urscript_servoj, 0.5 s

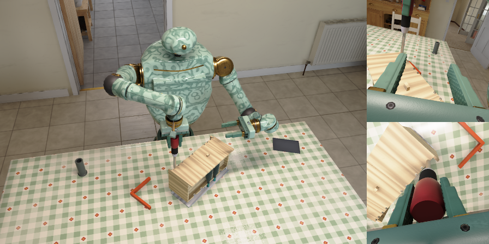R joints 128 19 -107 78 -98 107 21, 547 -94 336, 3 0 -100, 1 -100 0, 36. L joints 35 26 1 103 -101 106 -86, 471 160 305, 0 -100 -6, -100 0 -1, 60. Torso joints 282. Base. Camera 1487 -243 1318, -73 14 -67, 18 98 1
servoj([2.2296, 0.3262, -1.8708, 1.3597, -1.7066, 1.8594, 0.3584]) # right
rq_move(172) # right
servoj([0.6135, 0.4514, 0.0220, 1.8030, -1.7546, 1.8477, -1.4984]) # left
rq_move(115) # left
set_torso([0.282])
set_base([0.000, 0.000, 0.0000])

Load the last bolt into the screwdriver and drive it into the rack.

servoj([2.2212, 0.3252, -1.8718, 1.3576, -1.7066, 1.8547, 0.3594]) # right
rq_move(255) # right
set_base([0.000, 0.000, -0.0003])
